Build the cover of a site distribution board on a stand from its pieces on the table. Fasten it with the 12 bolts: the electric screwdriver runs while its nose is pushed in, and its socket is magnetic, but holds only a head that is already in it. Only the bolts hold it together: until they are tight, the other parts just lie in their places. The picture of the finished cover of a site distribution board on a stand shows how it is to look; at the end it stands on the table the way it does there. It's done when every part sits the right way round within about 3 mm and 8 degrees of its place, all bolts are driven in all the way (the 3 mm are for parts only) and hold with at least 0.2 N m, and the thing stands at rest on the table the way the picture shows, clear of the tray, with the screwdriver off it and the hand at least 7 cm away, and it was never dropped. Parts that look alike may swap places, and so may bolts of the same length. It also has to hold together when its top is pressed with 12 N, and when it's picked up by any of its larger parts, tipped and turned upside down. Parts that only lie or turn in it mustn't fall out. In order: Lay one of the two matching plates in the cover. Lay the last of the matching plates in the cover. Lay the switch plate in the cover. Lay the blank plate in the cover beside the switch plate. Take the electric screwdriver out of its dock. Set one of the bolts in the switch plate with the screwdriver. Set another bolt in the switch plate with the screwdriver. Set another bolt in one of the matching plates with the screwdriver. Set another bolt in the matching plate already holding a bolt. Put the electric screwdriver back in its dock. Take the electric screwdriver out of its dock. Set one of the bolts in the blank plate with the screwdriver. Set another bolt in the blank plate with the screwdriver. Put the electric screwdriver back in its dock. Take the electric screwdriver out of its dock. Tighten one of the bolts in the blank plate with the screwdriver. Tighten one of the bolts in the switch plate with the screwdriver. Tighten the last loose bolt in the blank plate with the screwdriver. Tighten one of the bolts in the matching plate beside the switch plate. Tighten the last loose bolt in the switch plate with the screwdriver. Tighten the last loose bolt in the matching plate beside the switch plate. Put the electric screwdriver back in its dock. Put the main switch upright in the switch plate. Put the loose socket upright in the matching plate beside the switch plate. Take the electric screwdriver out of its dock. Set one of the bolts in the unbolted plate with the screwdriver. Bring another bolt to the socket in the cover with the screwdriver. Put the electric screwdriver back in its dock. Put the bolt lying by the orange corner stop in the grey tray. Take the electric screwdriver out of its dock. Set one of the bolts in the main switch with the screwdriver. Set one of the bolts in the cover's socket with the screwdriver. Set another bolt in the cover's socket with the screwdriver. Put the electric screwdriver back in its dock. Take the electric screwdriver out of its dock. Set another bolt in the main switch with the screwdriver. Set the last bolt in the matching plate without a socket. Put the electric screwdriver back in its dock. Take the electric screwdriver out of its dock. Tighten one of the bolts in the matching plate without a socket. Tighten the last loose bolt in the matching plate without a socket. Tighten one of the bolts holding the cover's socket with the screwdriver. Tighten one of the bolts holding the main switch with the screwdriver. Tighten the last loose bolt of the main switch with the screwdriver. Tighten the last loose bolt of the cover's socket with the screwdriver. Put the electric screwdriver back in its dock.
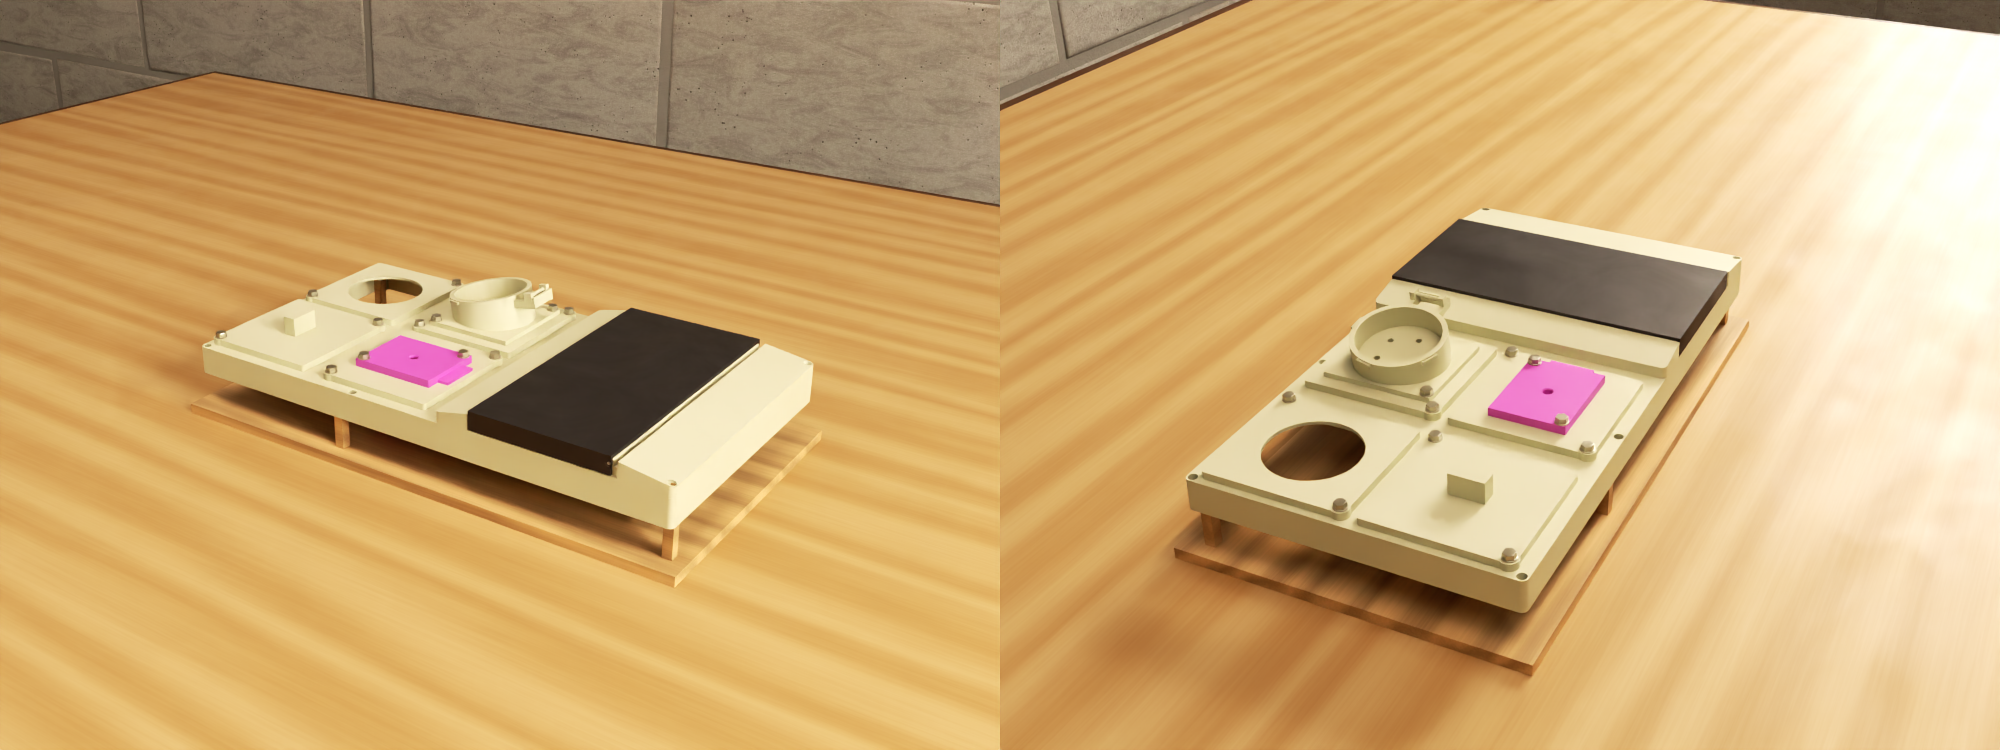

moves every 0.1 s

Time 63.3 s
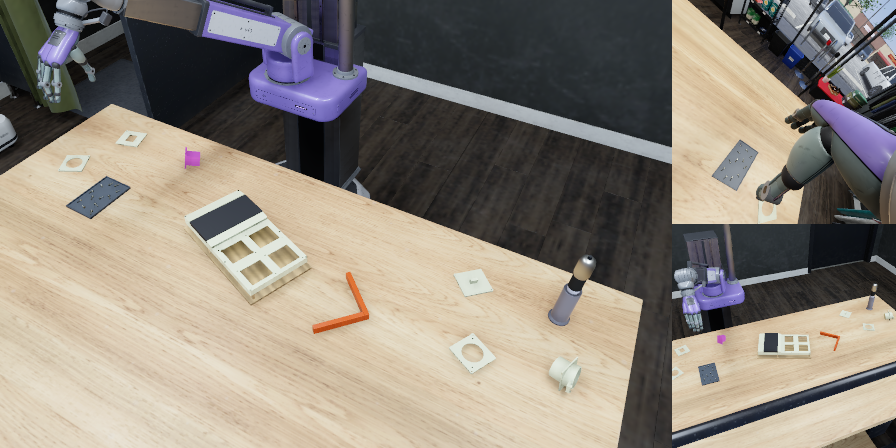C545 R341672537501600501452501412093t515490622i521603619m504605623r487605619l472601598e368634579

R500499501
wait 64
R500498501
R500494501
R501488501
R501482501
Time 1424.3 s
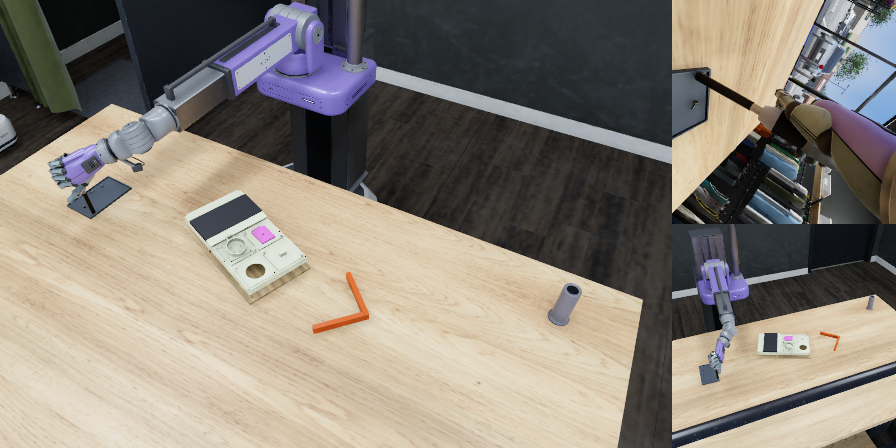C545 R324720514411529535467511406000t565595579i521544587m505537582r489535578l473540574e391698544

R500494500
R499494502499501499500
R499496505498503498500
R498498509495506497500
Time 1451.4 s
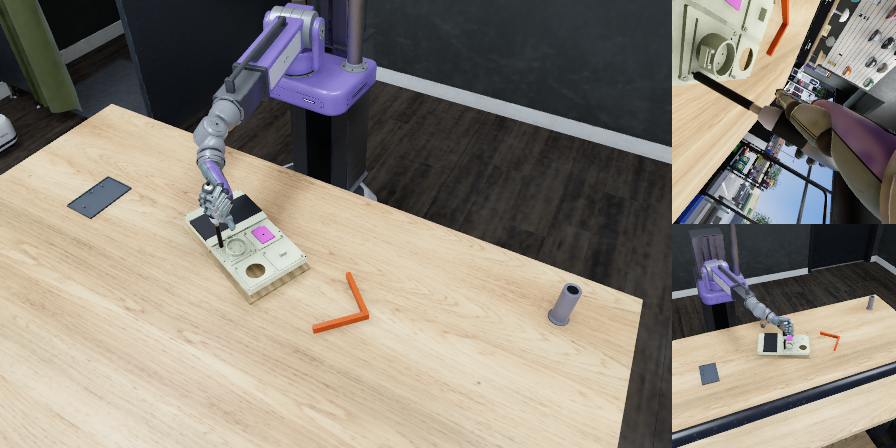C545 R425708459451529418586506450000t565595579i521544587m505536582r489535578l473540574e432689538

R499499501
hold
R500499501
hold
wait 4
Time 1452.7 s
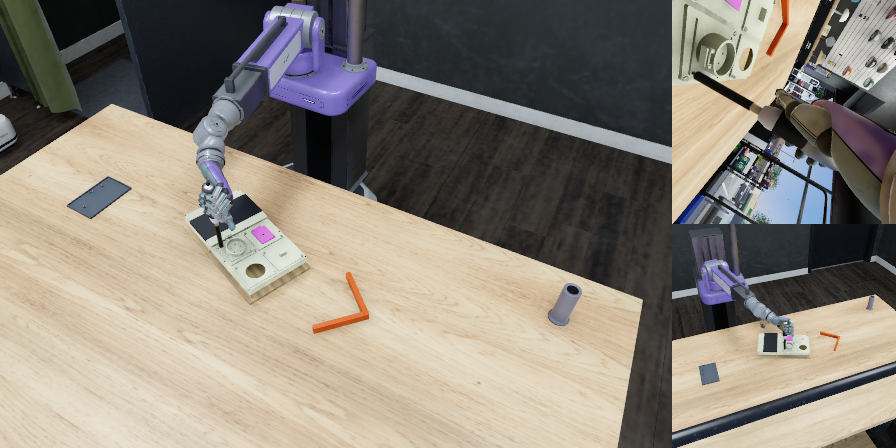C545 R425708459451529418586506450000t565595579i521544587m505536582r489535578l473540574e432689538

hold
R499499502
hold
R499499502
R500499501
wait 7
R499498502
R500497502
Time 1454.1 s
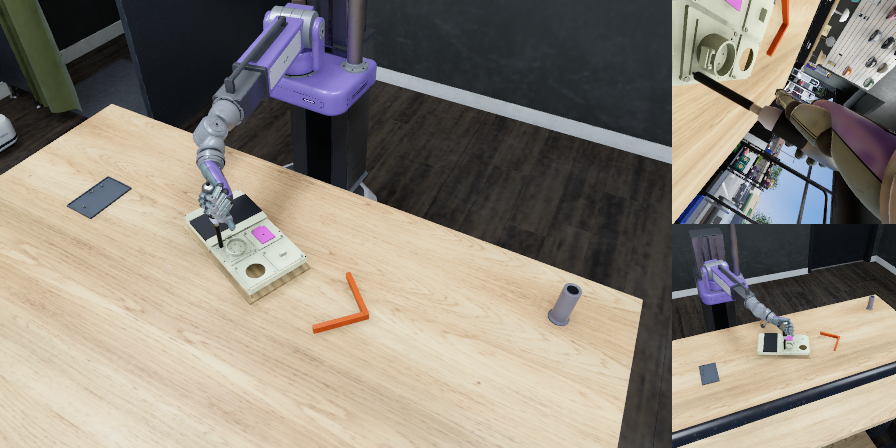C545 R425709459451529418586506450000t565595579i521544587m505536582r489535578l473540574e432689538

hold
R501498502
hold
R500499501
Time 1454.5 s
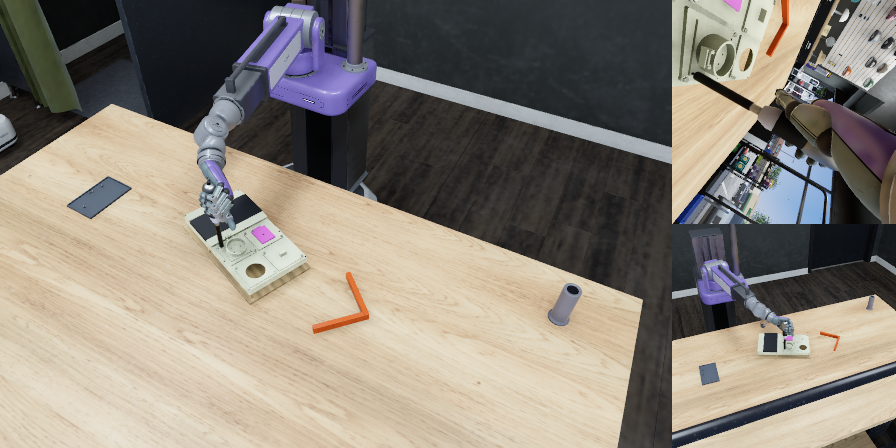C545 R425708459450529418586506450000t565595579i521544587m505536582r489535578l473540574e433689538

hold
R500500502
hold
hold
hold
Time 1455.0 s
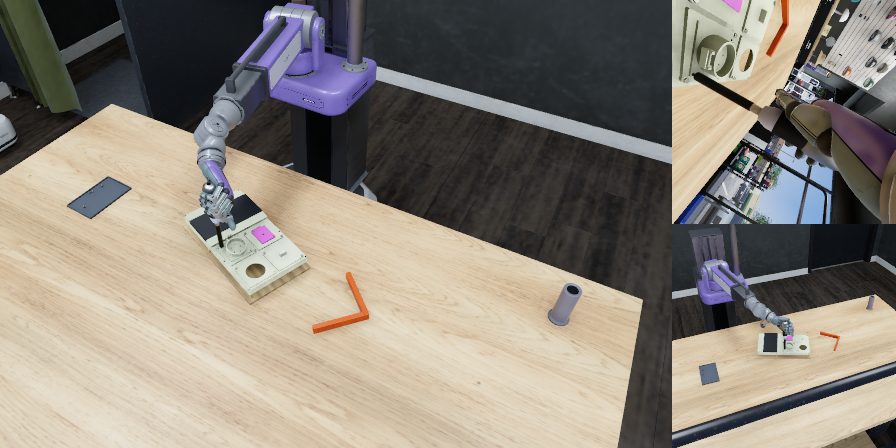C545 R425709460450529418586506450000t565595579i521544587m505536582r489535578l473540574e433689538

hold
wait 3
R500499501
R500498501
R499497502
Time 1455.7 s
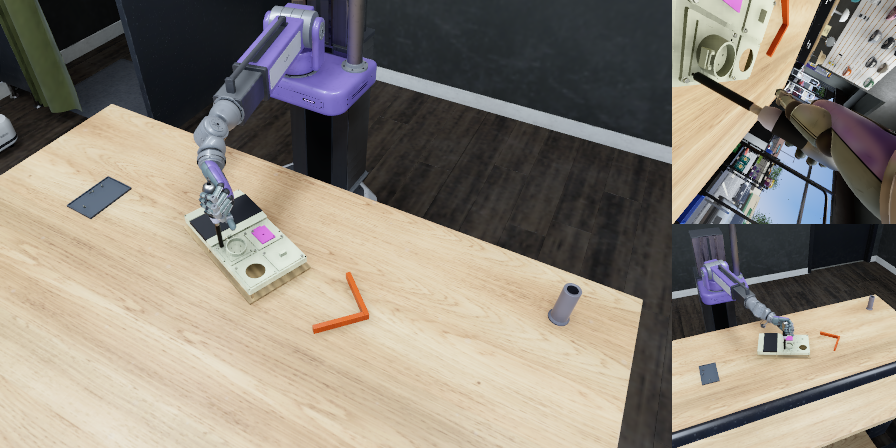C545 R425709459451529418586506450000t565595579i521544587m505536582r489535578l473540574e433689538

hold
R499498502
R499499501
hold
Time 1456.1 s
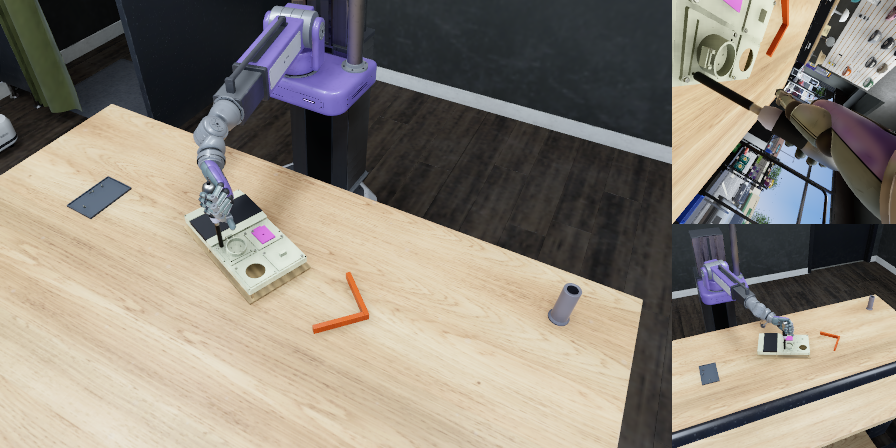C545 R425708460451529418586506450000t565595579i521544587m505536582r489535578l473540574e433689538

R499499502
hold
hold
hold
hold
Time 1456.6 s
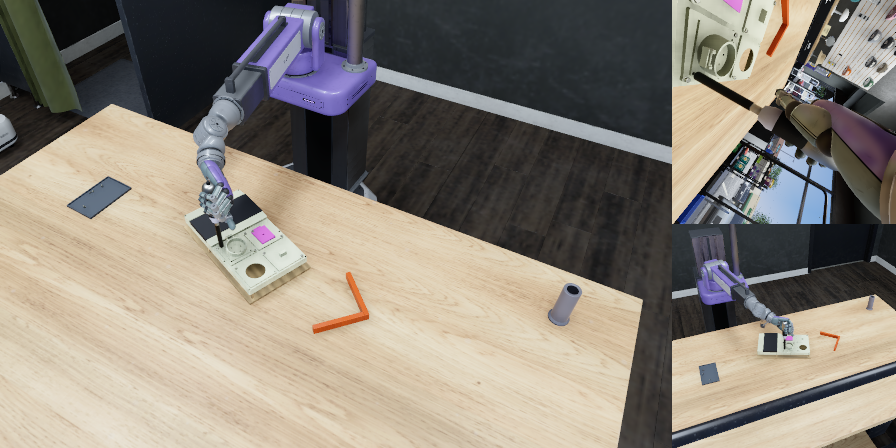C545 R425709460451529418586506450000t565595579i521544587m505536582r489535578l473540574e432689538

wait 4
R500498501
R500497501
R500497500
R500498500
hold
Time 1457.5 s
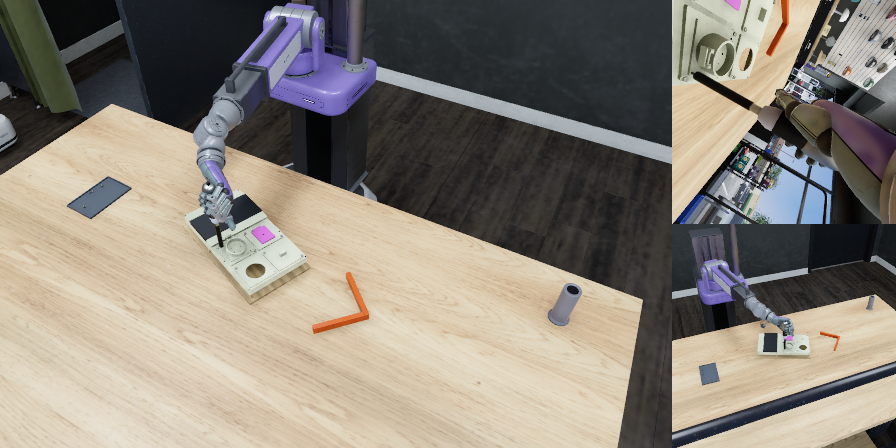C545 R425708459451529418586506450000t565595579i521544587m505536582r489535578l473540574e433689538

R500499501
hold
hold
hold
R499499502
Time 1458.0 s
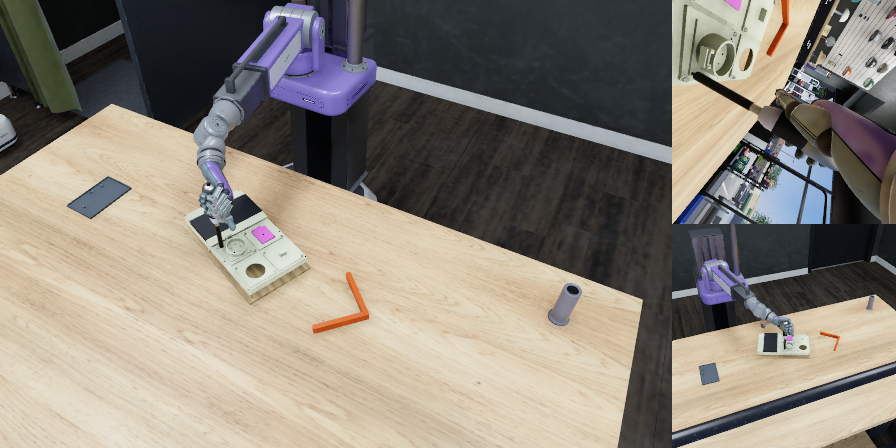C545 R425709459451529418586506450000t565595579i521544587m505536582r489535578l473540574e433689538

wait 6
R500498501
R500497501
R499497501
R499498502
hold
R499499502
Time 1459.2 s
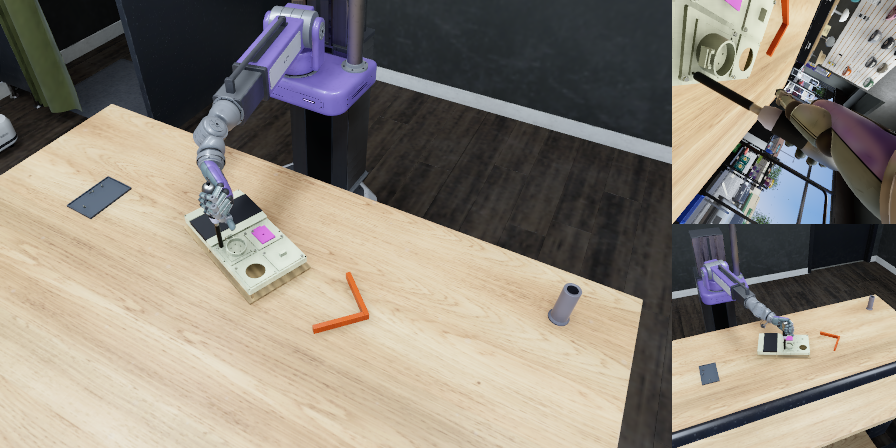C545 R425708459451529418586506450000t565595579i521544587m505536582r489535578l473540574e433689538

hold
hold
R500500502
hold
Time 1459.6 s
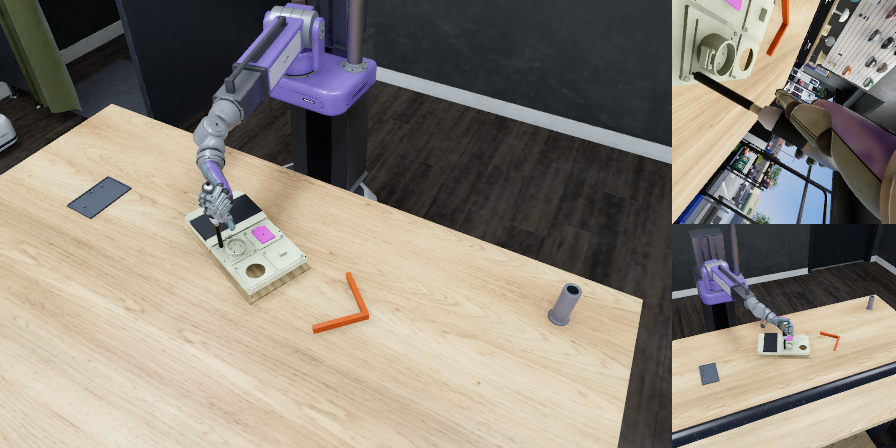C545 R425709459450529418586506450000t565595579i521544587m505536582r489535578l473540574e432689538

hold
hold
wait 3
R499498501
R499497501
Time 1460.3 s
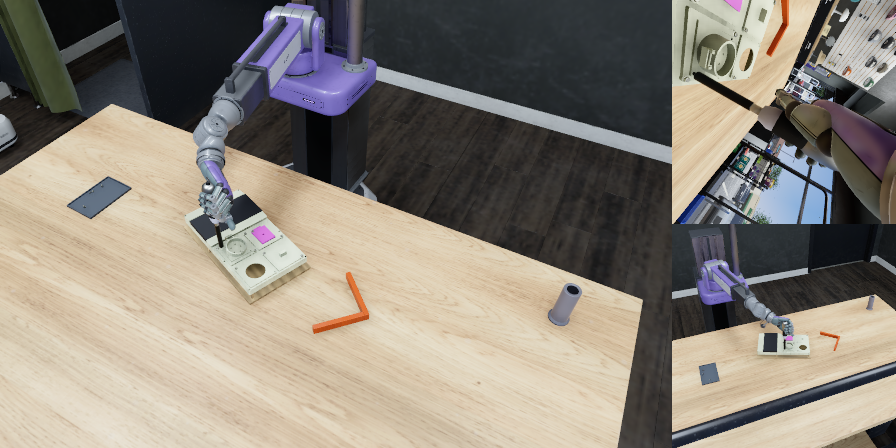C545 R425709459451529418586506450000t565595579i521544587m505536582r489535578l473540574e432689538

R501497501
R502497501
R501498501
R500499501
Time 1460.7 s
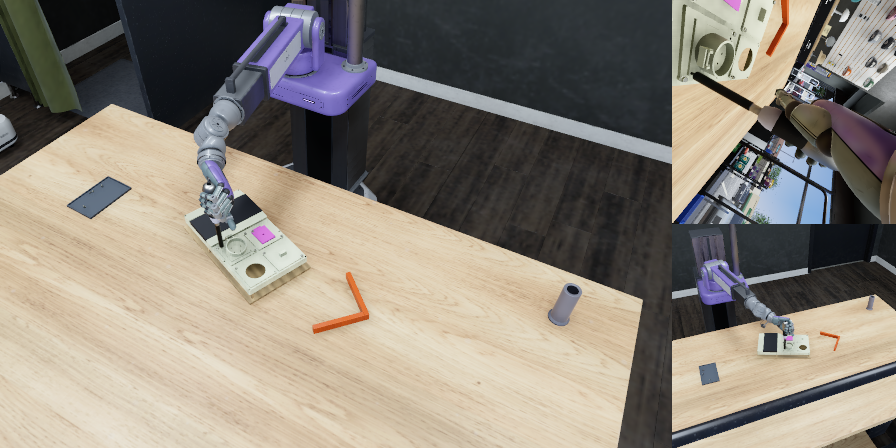C545 R425708459450529418586506450000t565595579i521544587m505536582r489535578l473540574e433689538

hold
R500499501
hold
R500499502
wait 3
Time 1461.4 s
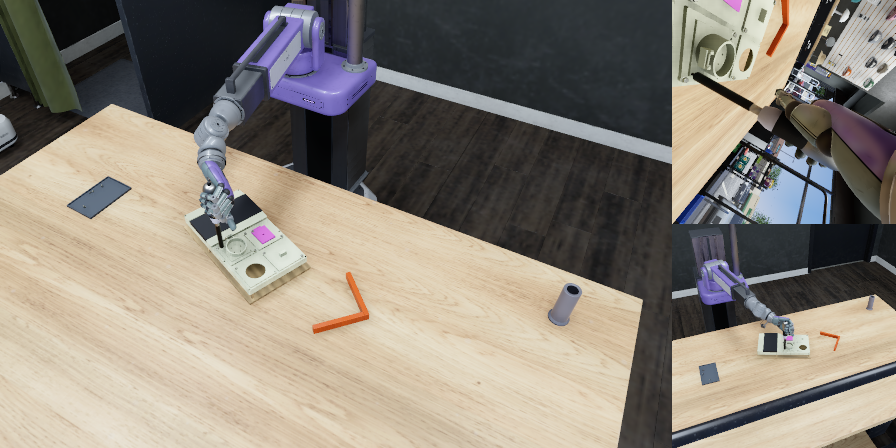C545 R425709459451529418586506450000t565595579i521544587m505536582r489535578l473540574e433689538

hold
hold
hold
R500497501
R500496501
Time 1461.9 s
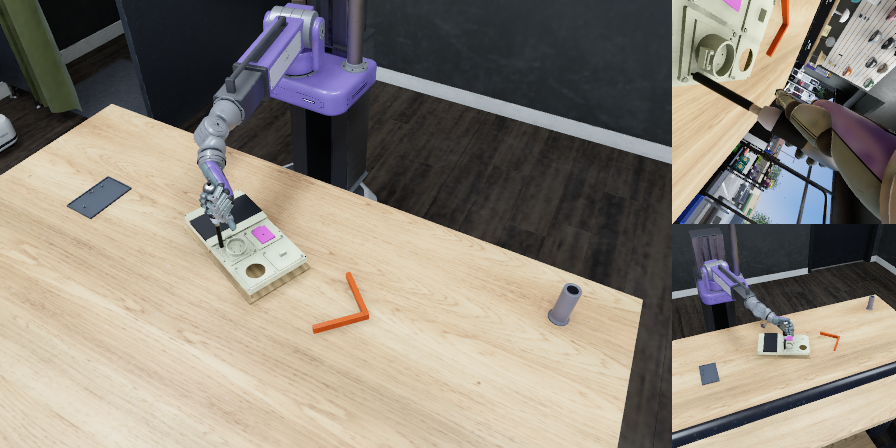C545 R425708459451529418586507450000t565595579i521544587m505536582r489535578l473540574e433689538

R499495501
R499495502
R499495502
R499495502
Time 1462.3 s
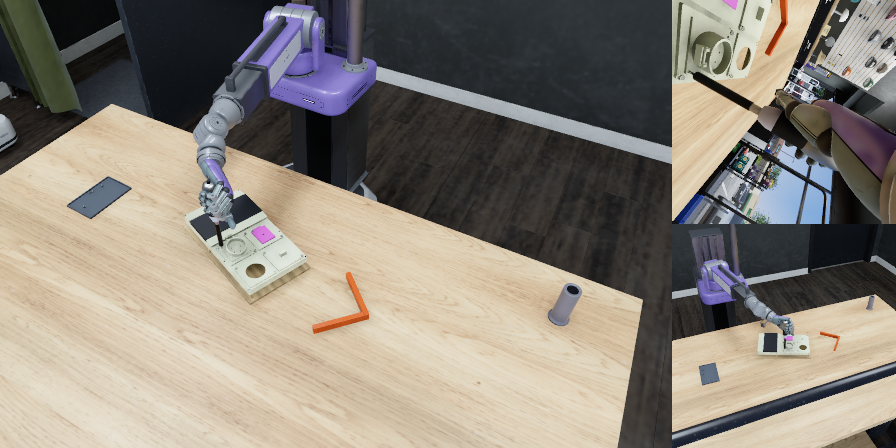C545 R425707459451529418586506450000t565595579i521544587m505536582r489535578l473540574e433688538

R499495502
R500496501
R500496501
hold
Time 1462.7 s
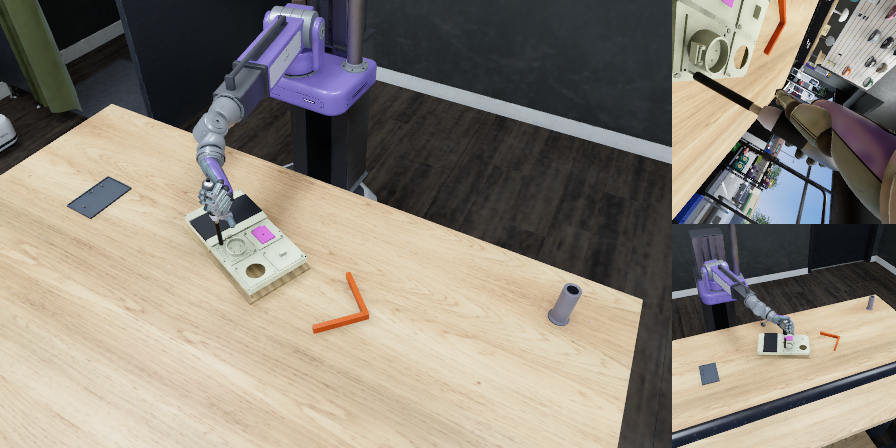C545 R425706459451529418586506450000t565595579i521544587m505536582r489535578l473540574e433687538

hold
hold
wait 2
R499496502
R499493502
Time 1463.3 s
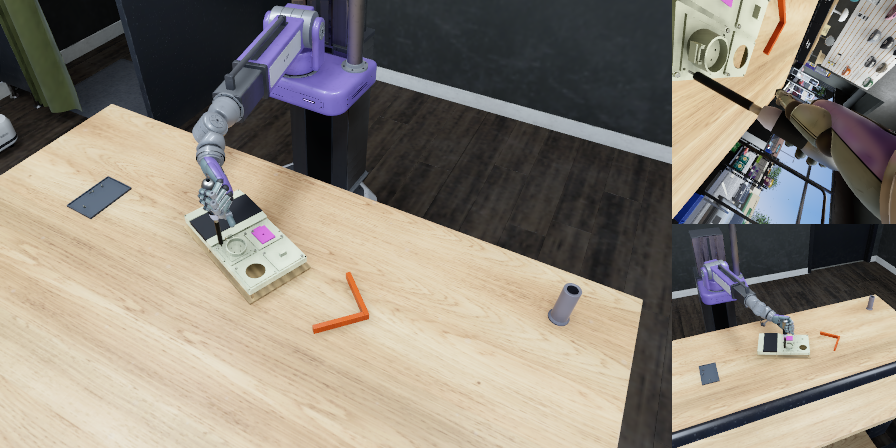C545 R425705459451529418586506450000t565595579i521544587m505536582r489535578l473540574e433687538

R500490502
R501487503
R502487504
R502491505
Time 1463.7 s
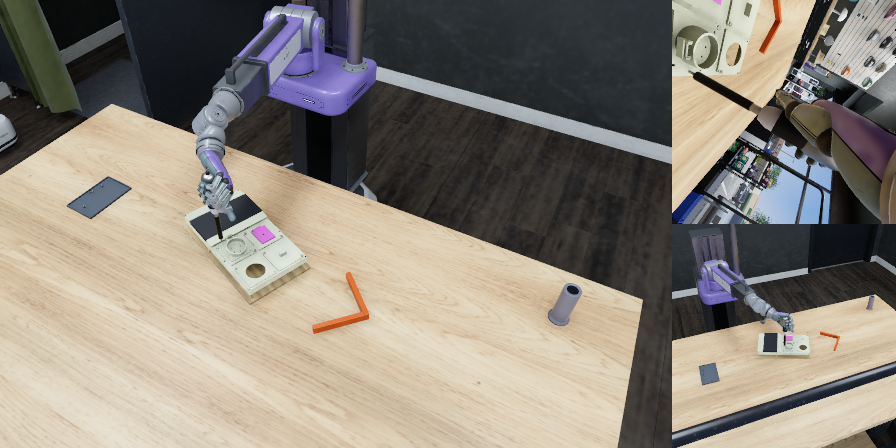C545 R426701460450529418586506450000t565595579i521544587m505536582r489535578l473540574e433683538

R501495504
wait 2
R500498501
hold
R500498502
hold
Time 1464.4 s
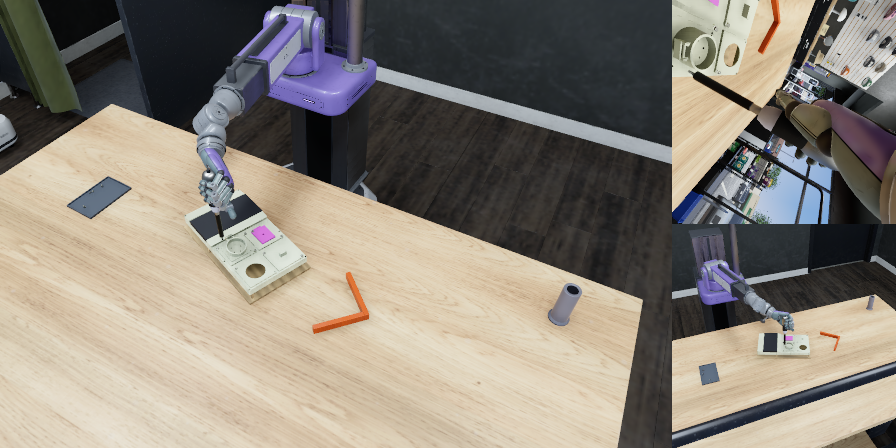C545 R426701460450529418586506450000t565595579i521544587m505536582r489535578l473540574e434682539

hold
hold
hold
hold
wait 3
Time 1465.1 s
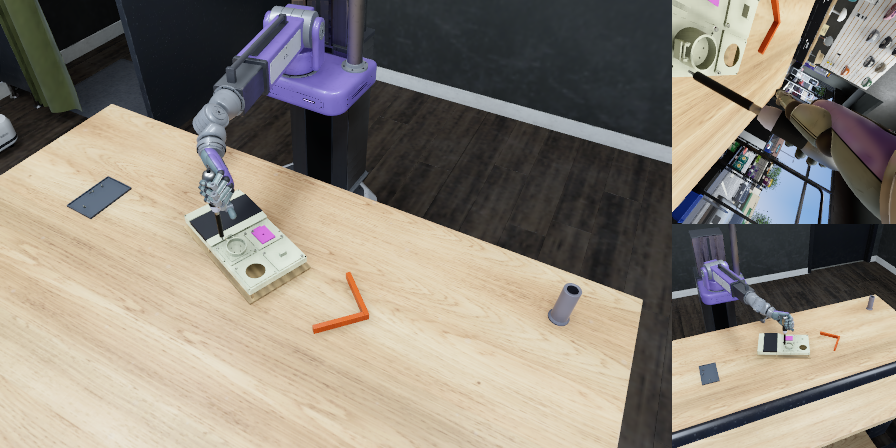C545 R426701460450529418586506450000t565595579i521544587m505536582r489535578l473540574e434682539

hold
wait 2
R499500501
R498502500
R498505499
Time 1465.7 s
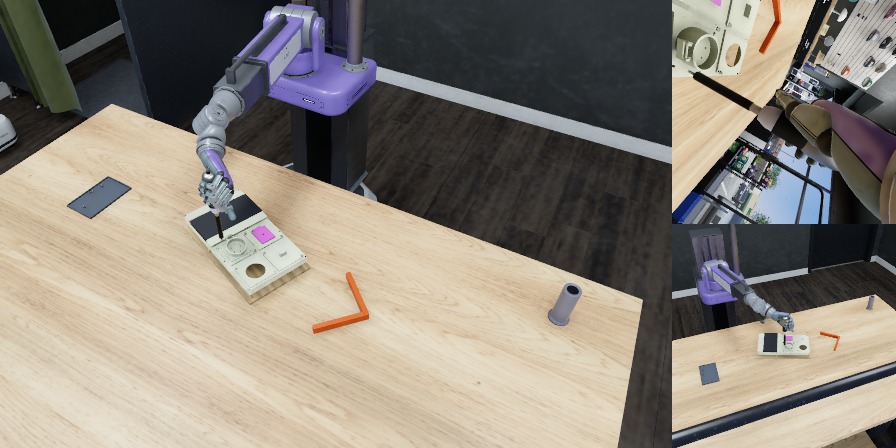C545 R426702460450529418586506450000t565595579i521544587m505536582r489535578l473540574e433683539

R499509500
R500509501
R500507501
R500504501
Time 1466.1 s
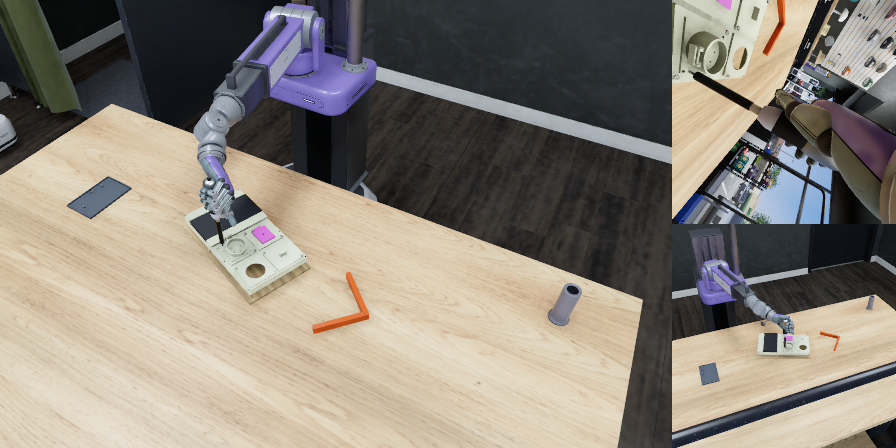C545 R426706460450529418586506450000t565595579i521544587m505536582r489535578l473540574e433686538

R500503501
R500501502
R500500502
hold
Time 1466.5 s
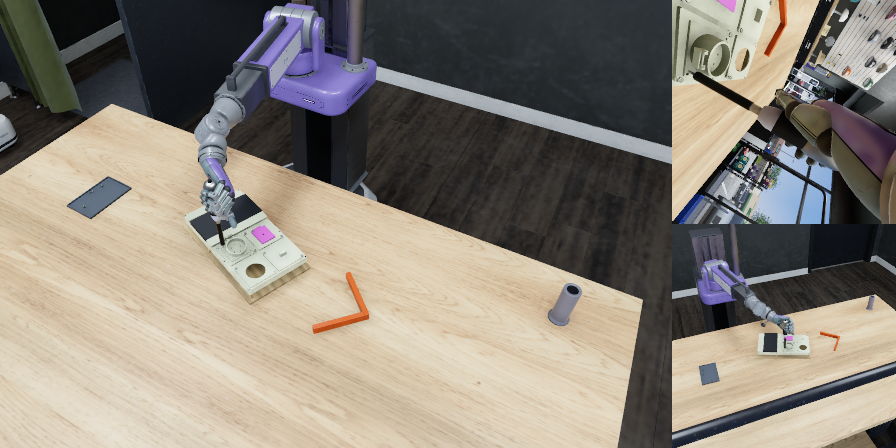C545 R426707460450529418586506450000t565595579i521544587m505536582r489535578l473540574e433688538

R500499502
hold
R500499501
hold
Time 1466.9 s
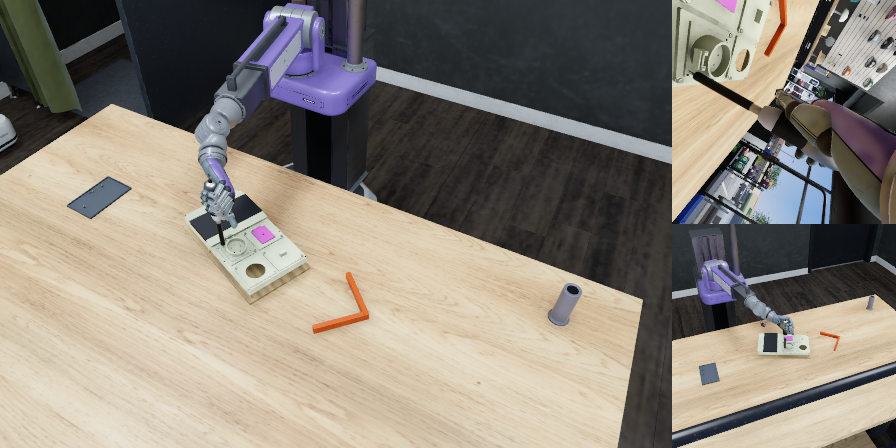C545 R426707460450529418586506450000t565595579i521544587m505536582r489535578l473540574e433688538

hold
R499499502
hold
hold
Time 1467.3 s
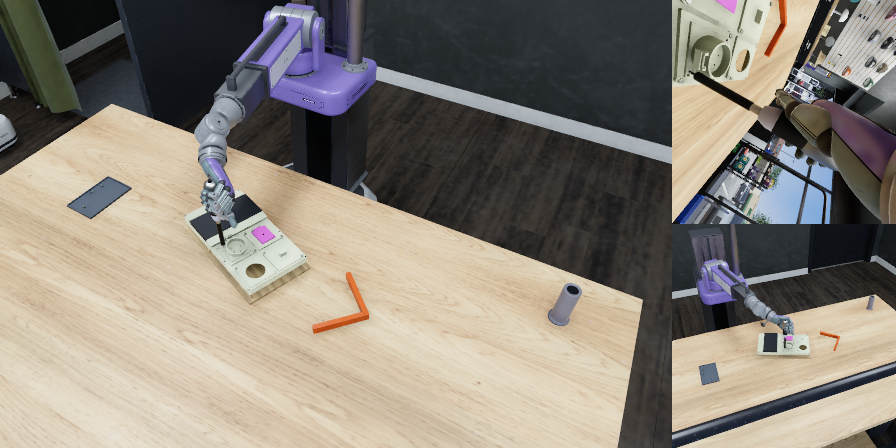C545 R426707460451529418586506450000t565595579i521544587m505536582r489535578l473540574e433688538

hold
R499498501
R499497501
R498497500
R496497499
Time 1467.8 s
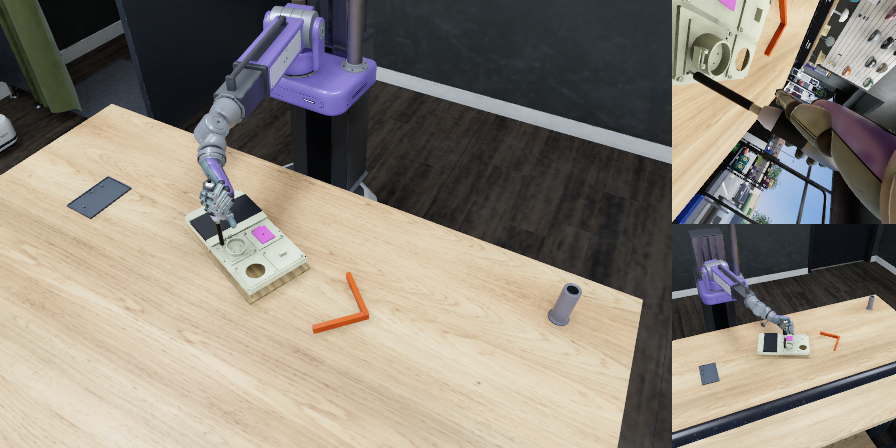C545 R426707459451529418586506450000t565595579i521544587m505536582r489535578l473540574e433688538

R497498500
R499499501
hold
R499499502
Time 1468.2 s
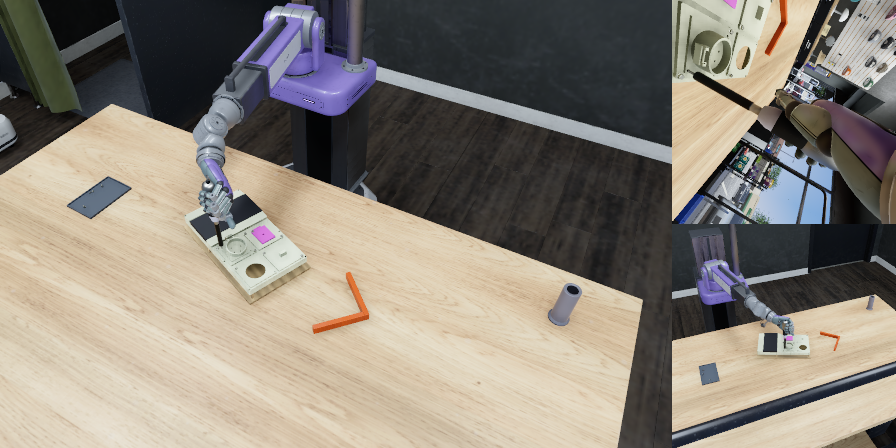C545 R425707459451529418586506450000t565595579i521544587m505536582r489535578l473540574e433688538

R499500502
hold
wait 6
R500499501
R500500501
